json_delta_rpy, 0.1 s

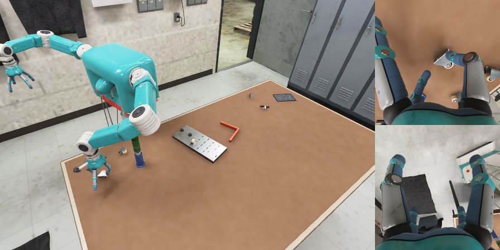R 420 -453 253, 0 -1 -100, -32 95 0, 126, tips 0 -73 123, 72 0 123, 0 72 123, -72 0 123. L 413 323 50, 0 0 -100, 71 -70 0, 42, tips 0 28 124, 96 0 109, 0 -28 124, -92 0 112. Base. Camera 610 1063 895, -57 -50 -65, -66 75 0

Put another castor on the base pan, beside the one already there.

{"left": {"grip": 0.33, "thumb": {"thumb_x": 0.0, "thumb_y": -1.1, "thumb_z": 0.0}, "middle": {"middle_x": 0.0, "middle_y": 1.1, "middle_z": 0.1}}}
